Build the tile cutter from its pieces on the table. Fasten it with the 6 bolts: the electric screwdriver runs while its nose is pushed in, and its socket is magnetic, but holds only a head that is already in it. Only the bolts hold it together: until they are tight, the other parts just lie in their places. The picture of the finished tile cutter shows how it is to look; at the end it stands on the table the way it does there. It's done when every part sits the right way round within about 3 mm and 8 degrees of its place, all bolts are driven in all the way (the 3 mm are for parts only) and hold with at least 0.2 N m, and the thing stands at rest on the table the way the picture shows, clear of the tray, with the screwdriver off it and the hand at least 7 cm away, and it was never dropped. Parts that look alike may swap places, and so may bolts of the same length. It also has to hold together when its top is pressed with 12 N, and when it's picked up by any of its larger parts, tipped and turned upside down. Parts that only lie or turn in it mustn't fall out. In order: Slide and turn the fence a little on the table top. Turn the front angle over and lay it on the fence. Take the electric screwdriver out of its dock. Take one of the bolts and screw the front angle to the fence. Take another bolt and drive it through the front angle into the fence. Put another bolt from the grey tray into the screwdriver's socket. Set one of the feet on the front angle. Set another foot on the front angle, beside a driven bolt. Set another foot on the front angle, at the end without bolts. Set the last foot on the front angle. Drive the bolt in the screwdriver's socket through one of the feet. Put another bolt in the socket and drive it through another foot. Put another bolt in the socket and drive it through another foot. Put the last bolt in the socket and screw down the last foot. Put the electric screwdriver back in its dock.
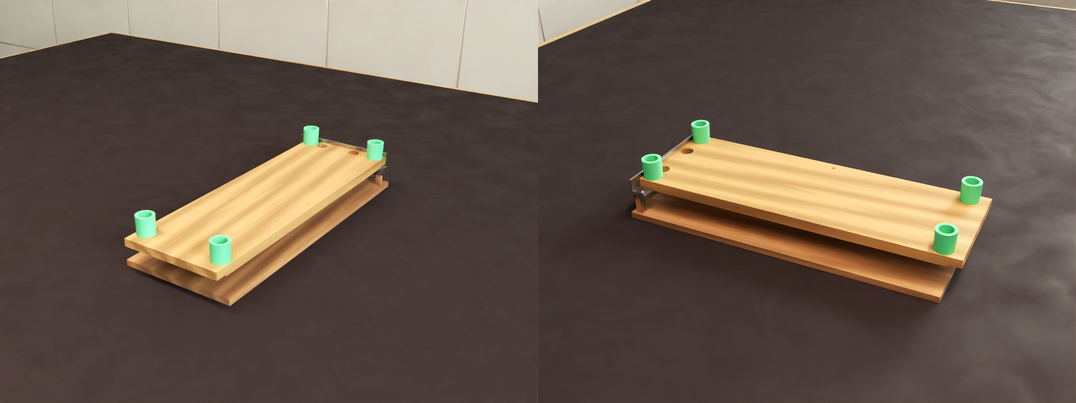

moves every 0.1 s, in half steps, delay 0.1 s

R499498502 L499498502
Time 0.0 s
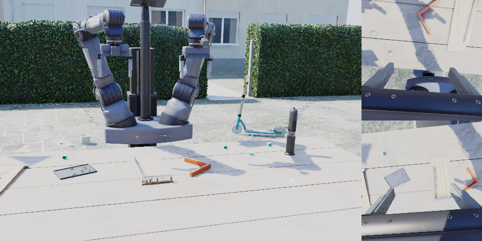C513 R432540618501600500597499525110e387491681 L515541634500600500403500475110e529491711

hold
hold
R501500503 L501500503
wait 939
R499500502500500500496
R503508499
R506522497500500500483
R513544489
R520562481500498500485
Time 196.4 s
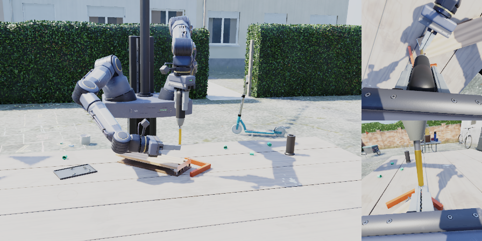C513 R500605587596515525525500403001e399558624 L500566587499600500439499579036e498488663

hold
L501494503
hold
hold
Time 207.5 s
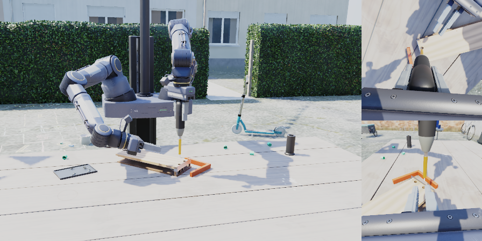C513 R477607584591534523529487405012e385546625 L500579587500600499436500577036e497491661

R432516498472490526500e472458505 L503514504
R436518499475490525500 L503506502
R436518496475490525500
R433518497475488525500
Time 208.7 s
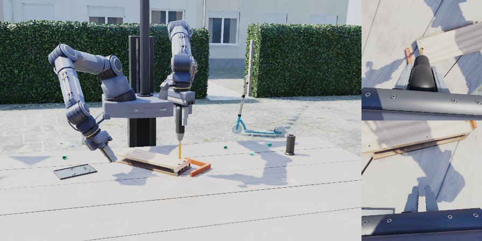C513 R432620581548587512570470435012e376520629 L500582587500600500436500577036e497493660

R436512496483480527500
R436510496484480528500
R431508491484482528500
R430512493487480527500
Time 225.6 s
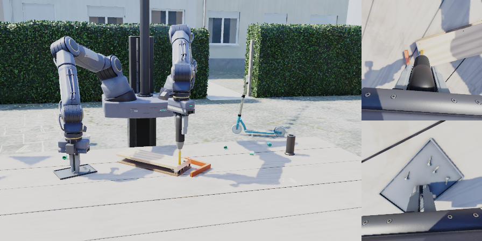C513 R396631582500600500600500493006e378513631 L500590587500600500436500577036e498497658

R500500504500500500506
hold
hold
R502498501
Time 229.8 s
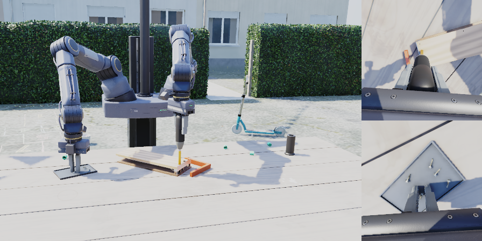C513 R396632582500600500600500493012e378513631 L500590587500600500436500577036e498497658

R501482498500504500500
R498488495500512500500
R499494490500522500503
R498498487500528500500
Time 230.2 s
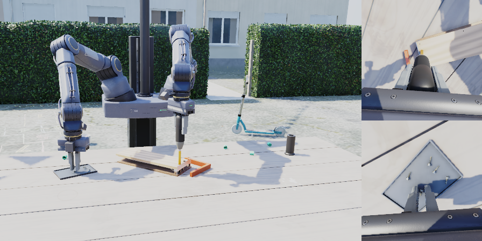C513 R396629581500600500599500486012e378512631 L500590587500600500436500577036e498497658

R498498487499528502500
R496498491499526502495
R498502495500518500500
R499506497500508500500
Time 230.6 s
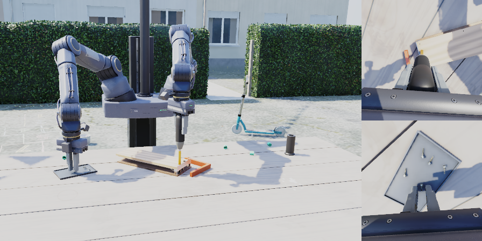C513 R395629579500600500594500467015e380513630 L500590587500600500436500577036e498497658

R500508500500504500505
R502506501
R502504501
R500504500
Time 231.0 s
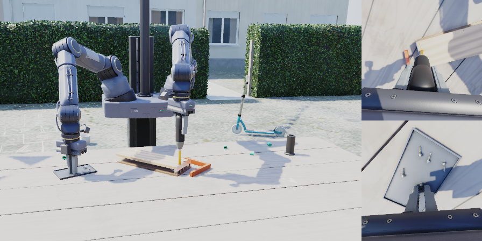C513 R395631578500600500593500464010e380515629 L500590587500600500436500577036e498497658

hold
R501500503
R503498504498500499490
hold
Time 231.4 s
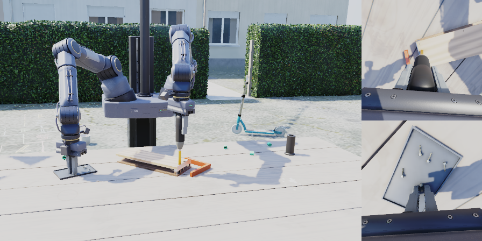C513 R395632578500600500593500464010e380515629 L500590587500600500436500577036e498497658

hold
hold
hold
hold
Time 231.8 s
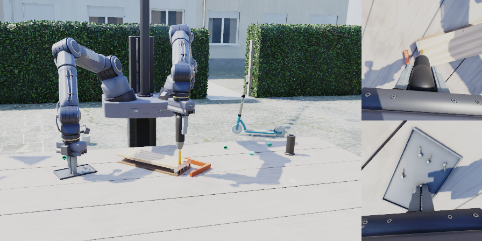C513 R395632578501600500593499464002e380515629 L500590587500600500436500577036e498497658

hold
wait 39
R500494500
R500482500
R507468504500502500500
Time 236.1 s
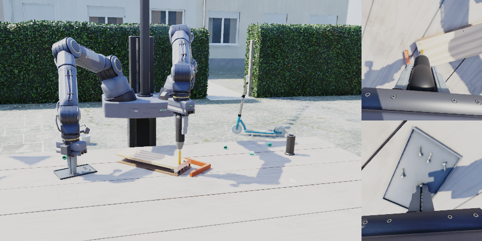C513 R395630578501600500593499464002e380514630 L500590587500600500436500577036e498497658

R531456510503508495500
R555452517505516487500
R580454522508524482500
R594462525509528480500
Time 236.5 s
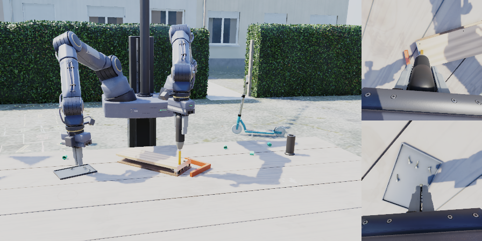C513 R406621581509600502588493454002e381507632 L500590587500600500436500577036e498497658

R601468529510528478500e508490502
R599472528512528479500
R599476528514528478500
R599478528514528478500
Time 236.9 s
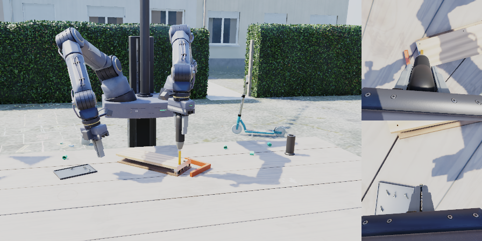C513 R427615586526596507574485435002e384505632 L500590587500600500436500577036e498497658

R603480526514528478500
R600486522516526479500
R602494523519526479500e516526484
R602500523518526480500
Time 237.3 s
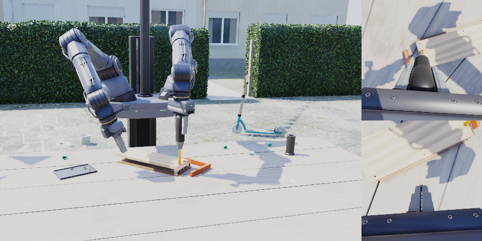C513 R450612591543589512556484419002e388507630 L500590587500600500436500577036e498497658

R597500523518526480500
R598502525521524480500
R595508526521524482500
R597512527523522483500e526552482
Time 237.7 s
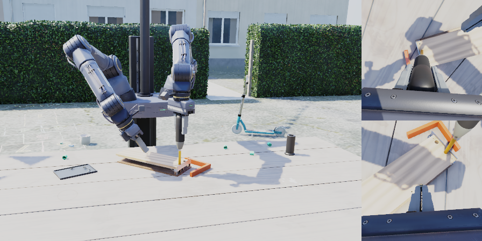C513 R472613595558580515538490408002e394514626 L500590587500600500436500577036e498497658

R592514524521520482500
R576518520518518485500
R545526514509512491500
R518532508505504496500
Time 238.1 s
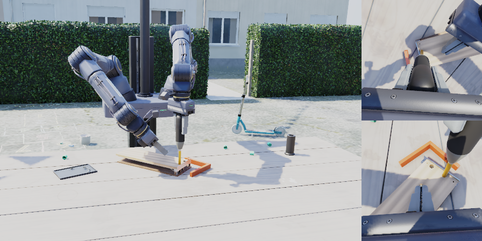C513 R488618599568571517525500403002e399525623 L500590587499600500436500577036e498497658

R503524502
R500512500
R499504502
hold
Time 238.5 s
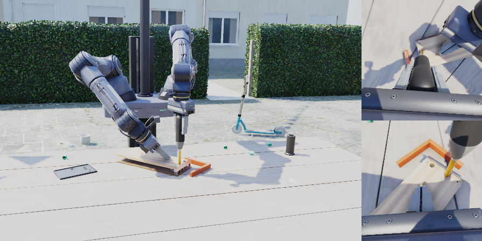C513 R488621599569570518525500403002e399529622 L500590587500600500436500577036e498497658

R499500502
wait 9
L501506503
L501498503
L501484503
L501468503
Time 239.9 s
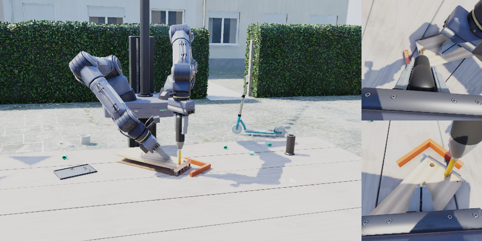C513 R488621599569570518525500403002e399529622 L500589587499600500436500577036e499496658

R501496503 L499448502
R499488502 L499436502
R499476502499500497500 L498430503
R501466503503500490500 L491426509
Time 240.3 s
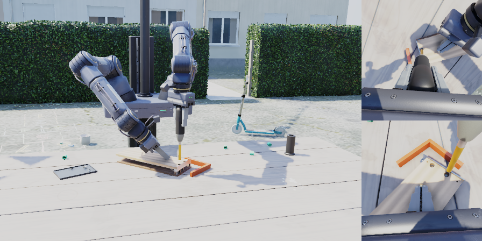C513 R488620599569570518525500403002e398527623 L500579587500600500436500577036e499491661

R501462503506500481500 L480426516500498500500
R499470502508500473500 L466442531500496500500
R497476501509500468500 L456454542500494500500
R497478501508500465500 L454462541
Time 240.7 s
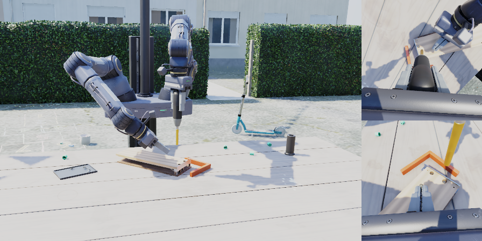C513 R488613599579558521525500403002e389534623 L495565592500600500435500576036e496482669

R499478502510500466500 L460470535500496500500
R500480500511500465500 L471478527
R500480500510500466500 L486486517
R500480500509502468500
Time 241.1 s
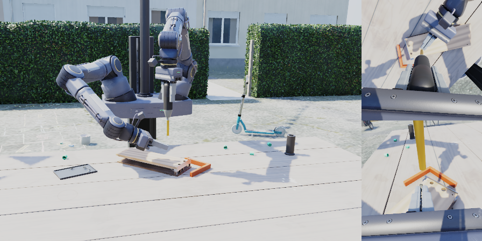C513 R487609598591534524525500403002e382548626 L487560598500600499433501574036e494477674

R499482502507502472500 L500496504
R499488502504500481500e493544512
R499494502503500490500
hold
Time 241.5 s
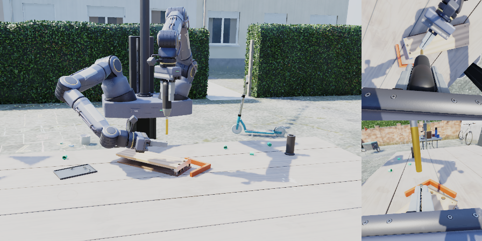C513 R487606598596516524525500403002e379557628 L487560598500600500433500574036e493476674

hold
R501498503
hold
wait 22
L501500503
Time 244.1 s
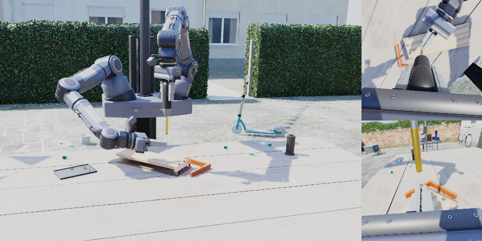C513 R487606598596515524525500403002e379557628 L487560598500600500433500574036e493477674

L501508503
L501518503e493514492
L499524502
L499522502
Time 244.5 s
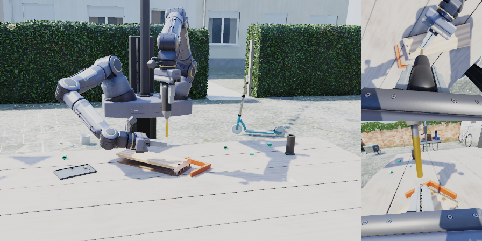C513 R487606598596515524525500403002e379557628 L486564598500600500433500574036e492479673

L500514504
R501498503 L502506505
L503502504
L502502501500492500500
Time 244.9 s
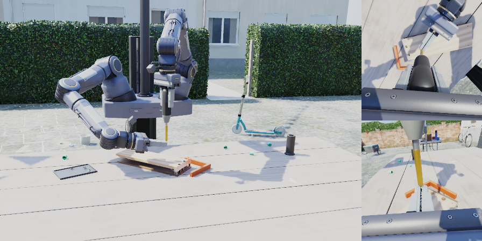C513 R486606598596516524525500403002e379557628 L486567599500600500433500574036e492479672

L502500501500476500500
L502498501500466500500
L503496504500464500500
L502498505500462500500
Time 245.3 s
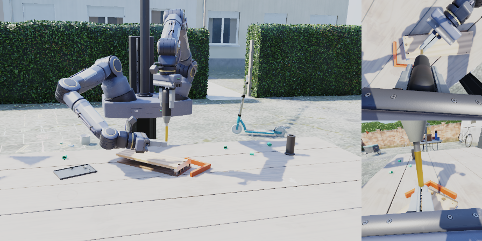C513 R487606598596515524525500403001e379557628 L486567598500600500418500557036e491480672

L499498506498462499500
L497498505500462500500
R501496503 L496496503500462500500
L497496501500462500500
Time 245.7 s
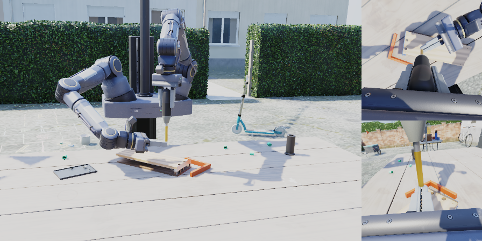C513 R486606598596516524525500403002e379557628 L486567599501600499405501531036e488480673

L502498501499460502500
L503498502499462502500e487508495
L504498505499462502500
L502498505500462500500
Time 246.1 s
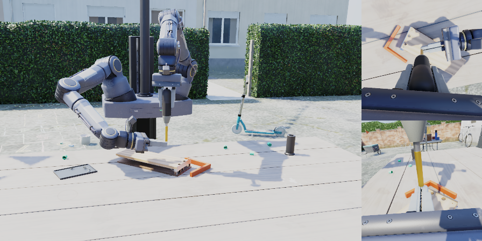C513 R487606598596516524525500403001e379557628 L486567599500600499400500502036e485480673

L500496504500462500500
L501496503500462500500
L499498502500464500500
L499498502500464500500
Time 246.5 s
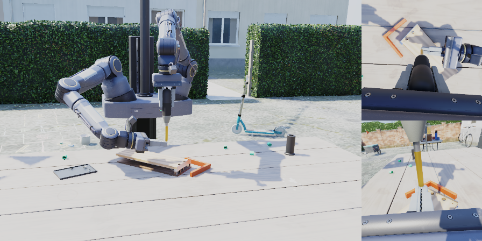C513 R487606598596516524525500403001e379557628 L486567599501600499404500473036e483481673

L501498503500462500500
L501498503499462502500
L503498504499462502500
L501498503500462500500
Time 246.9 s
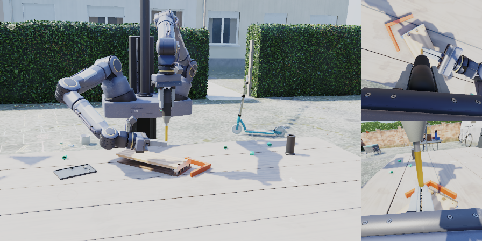C513 R486606598596516524525500403002e379557628 L486567599500600499415500447036e481482673

L499498502500462500500e481510496
L499498502500462500500
L501498503500462500500
L501500503499462502500
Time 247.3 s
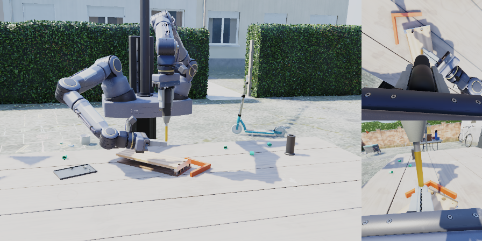C513 R486606598596516524525500403001e379557628 L486567598501600500435501424036e477483673

L501500503500462500500
R501496503499500497500 L501498503500474500500
L502498505500496500500
L502498505499508502500
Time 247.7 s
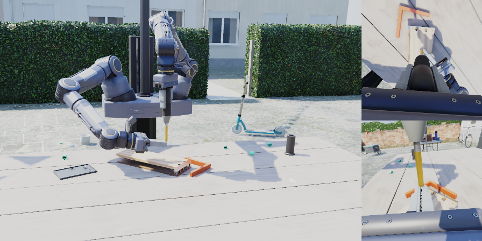C513 R486606598596515524525500403002e379557629 L485567598501600500449501414036e476484673

R502496501500500500500
L501498503500502500500
hold
R501498503
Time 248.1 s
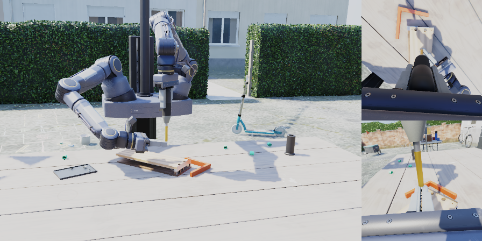C513 R486606598596515525525500403002e379557628 L485567599501600499446500416036e476484673

L503498504
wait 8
L501496503
L501494503
hold
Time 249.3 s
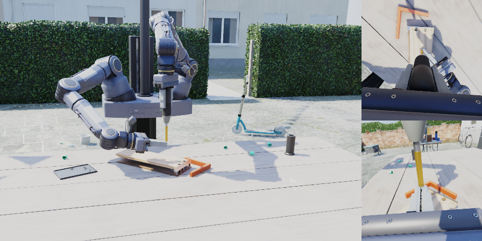C513 R487605598596515525525500403002e379557629 L485567599501600499446500416036e476484673

hold
hold
hold
hold
hold
hold
hold
hold
hold
hold
L501494503
hold
hold
L501494503
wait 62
R503500504499500502514
R503500504499500502510
hold
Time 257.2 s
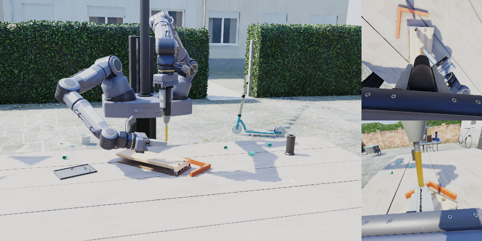C513 R487605598596515524525500403002e379557629 L485567598501600500446500416036e476484673

hold
R501500503
hold
R496498500 L504496505
